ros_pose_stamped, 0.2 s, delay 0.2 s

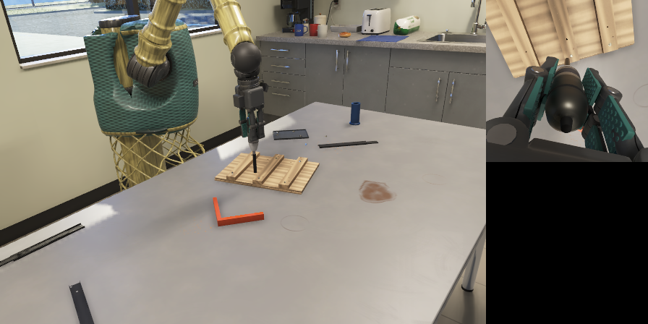R 592 -605 948, 2 4 -100, 70 -71 -1, 33. Base. Camera 831 -1717 1374, -22 88 -42, 98 21 -6
pose: {position: {x: 0.5922, y: -0.6051, z: 0.9475}, orientation: {x: -0.924, y: -0.381, z: -0.020, w: 0.015}}
gripper: {position: 0.0329}
base: {forward: 0.0000, left: 0.0000, turn_left: 0.000}

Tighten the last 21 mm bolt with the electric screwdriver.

pose: {position: {x: 0.5435, y: -0.5973, z: 0.9574}, orientation: {x: -0.945, y: -0.328, z: -0.018, w: 0.015}}
gripper: {position: 0.0232}
